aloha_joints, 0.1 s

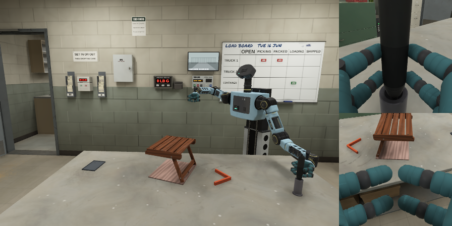R joints 66 112 -57 130 149 -33 41, 443 -270 410, 66 67 -34, 71 -71 -1, 5, tips 19 -11 109, 19 10 109, -19 10 109, -19 -10 109. L joints -4 22 66 68 106 -53 -4, 383 706 130, 96 27 0, 27 -96 0, 21, tips 19 18 130, 19 -18 130, -19 -19 130, -19 18 129. Torso joints 690. Base. Camera 1450 1297 625, -43 -88 -18, -90 44 0
[-0.070, 0.385, 1.155, 1.186, 1.843, -0.917, -0.073, 0.18, 0.019, 0.018, 0.130, 0.019, -0.018, 0.130, -0.019, -0.019, 0.130, -0.019, 0.018, 0.129, 1.155, 1.959, -0.995, 2.270, 2.607, -0.574, 0.710, 0.04, 0.019, -0.011, 0.109, 0.019, 0.010, 0.109, -0.019, 0.010, 0.109, -0.019, -0.010, 0.109, 0.690, 0.000, 0.000, 0.000]

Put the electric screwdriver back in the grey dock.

[-0.069, 0.384, 1.155, 1.184, 1.844, -0.916, -0.078, 0.05, 0.019, -0.003, 0.120, 0.019, 0.017, 0.109, -0.019, 0.017, 0.108, -0.019, -0.016, 0.110, 1.156, 1.960, -0.996, 2.270, 2.608, -0.574, 0.708, 0.04, 0.019, -0.011, 0.109, 0.019, 0.010, 0.109, -0.019, 0.010, 0.109, -0.019, -0.010, 0.109, 0.690, 0.000, 0.000, 0.000]
